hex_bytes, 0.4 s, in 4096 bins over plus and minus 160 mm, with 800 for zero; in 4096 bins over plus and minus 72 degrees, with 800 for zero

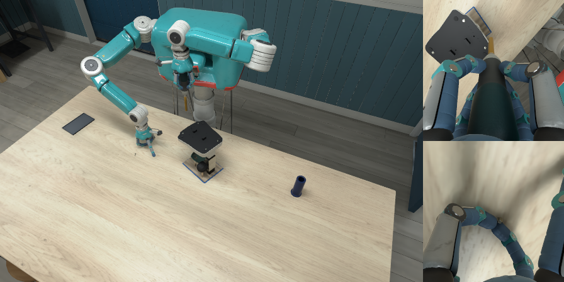R -348 1080 965, 0 100 0, -85 0 -53, 0, tips 0 -5 111, 92 0 113, 0 6 111, -92 0 112. L -117 674 926, 0 100 0, -80 0 60, 22, tips 0 17 122, 20 0 123, 0 -18 122, -16 0 123. Base. Camera 1079, -1 74 67, 100 1 0

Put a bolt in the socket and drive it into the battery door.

800800800800800800FFF80080080080D8007F4800800800800800800800800800800800800F03800800800800800800800800800800800800800800800
